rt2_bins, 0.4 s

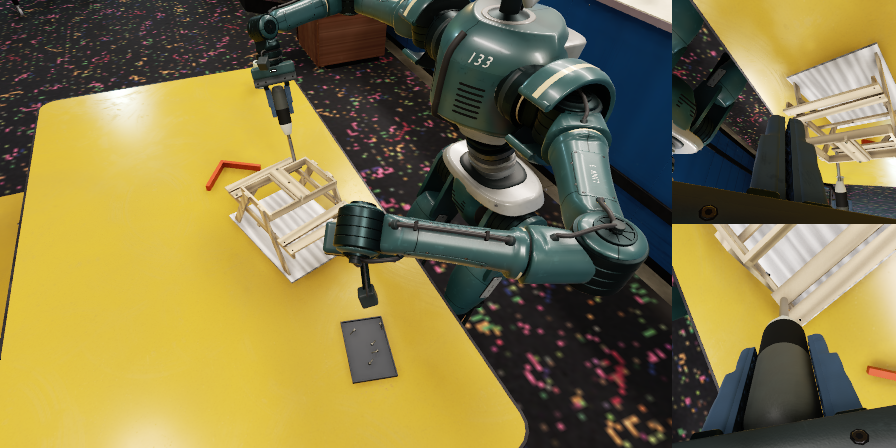R 405 -344 249, -6 38 -92, 98 -16 -12, 36. L 431 242 304, -29 -50 -81, 87 -50 0, 2. Base. Camera 667 712 885, -26 -66 -70, -93 37 0

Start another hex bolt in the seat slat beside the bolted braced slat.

0 129 123 136 132 129 128 255 128 128 128 128 128 128 255 128 128 128
